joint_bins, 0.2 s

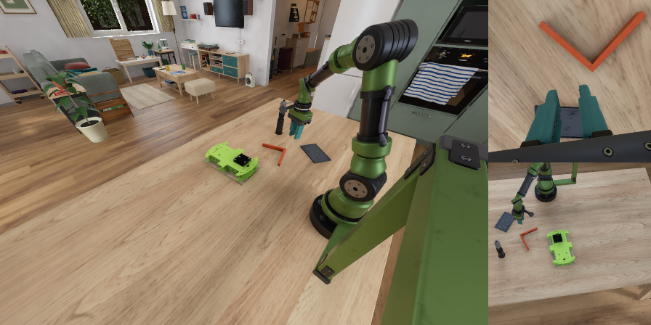R joints 7 15 -30 112 -8 66 50, 305 -203 136, 0 2 -100, 94 -35 0, 26. Camera 37 439 553, 50 -54 -67, -73 -68 0

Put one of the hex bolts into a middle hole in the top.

143 129 119 124 127 134 118 70
